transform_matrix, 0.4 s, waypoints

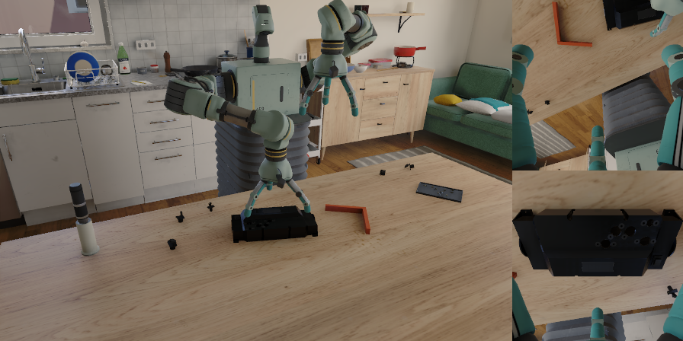R 545 -198 97, -1 0 -100, -73 -68 0, 142, tips 0 -98 136, 85 49 137, -85 49 136. L 518 -19 361, 0 0 -100, 0 -100 0, 142, tips 0 82 147, 71 -41 147, -71 -41 147. Base. Camera 1374 -624 625, -83 37 -41, 41 91 -1
right matrix: 0.684 -0.729 -0.006 0.545 -0.729 -0.684 0.000 -0.198 -0.004 0.004 -1.000 0.097; gripper: 0.142; thumb: 0.000 -0.098 0.136; index: 0.085 0.049 0.137; middle: -0.085 0.049 0.136
left matrix: 1.000 0.001 -0.003 0.518 0.001 -1.000 0.001 -0.019 -0.003 -0.001 -1.000 0.361; gripper: 0.142; thumb: 0.000 0.082 0.147; index: 0.071 -0.041 0.147; middle: -0.071 -0.041 0.147
base: 0.000 0.000 0.000

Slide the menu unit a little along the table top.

right matrix: 0.679 -0.734 -0.001 0.549 -0.734 -0.679 0.004 -0.199 -0.004 -0.002 -1.000 0.031; index: 0.085 0.049 0.136
left matrix: 1.000 0.001 -0.004 0.518 0.001 -1.000 0.001 -0.019 -0.004 -0.001 -1.000 0.361
